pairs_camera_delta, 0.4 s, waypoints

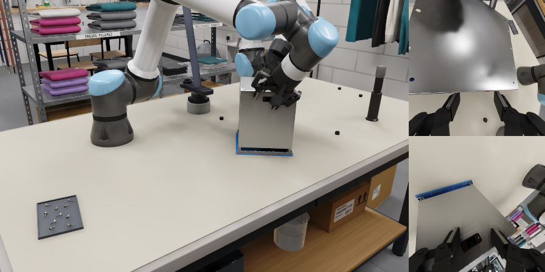R 185 -110 1090, -34 44 83, -87 -48 -10, 60. L 208 -194 1283, -47 88 -10, -87 -48 -12, 61. Camera 521, 0 -92 -39

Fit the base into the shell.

R: position x=-2 y=+1 z=+13 rotation rx=+1.0 ry=+0.0 rz=+0.0 grip=-2 | L: position x=-1 y=+5 z=-6 rotation rx=-1.5 ry=+0.2 rz=-0.4 grip=-2
